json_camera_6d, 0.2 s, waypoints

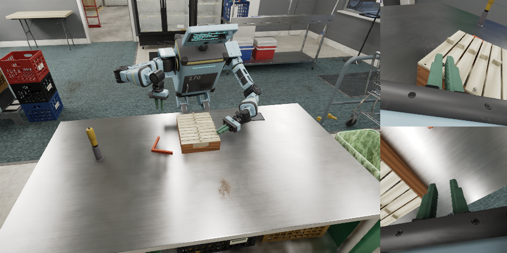R -193 -122 1407, -1 81 59, -97 -14 19, 22. L 175 31 1325, -82 47 -33, -55 -50 67, 6. Base. Camera 1681, 0 -80 -60
{"right": {"position": [-0.193, -0.122, 1.407], "rotation": [-0.235, 0.568, -0.789, -0.972, -0.143, 0.187], "gripper": 0.022}, "left": {"position": [0.175, 0.031, 1.325], "rotation": [-0.151, -0.729, -0.667, -0.551, -0.498, 0.669], "gripper": 0.006}, "base": [0.000, 0.000, 0.000]}

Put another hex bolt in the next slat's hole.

{"right": {"position": [-0.193, -0.122, 1.407], "rotation": [-0.235, 0.568, -0.789, -0.972, -0.143, 0.187], "gripper": 0.022}, "left": {"position": [0.175, 0.034, 1.327], "rotation": [-0.151, -0.729, -0.668, -0.551, -0.499, 0.669], "gripper": 0.000}, "base": [0.000, 0.000, 0.000]}
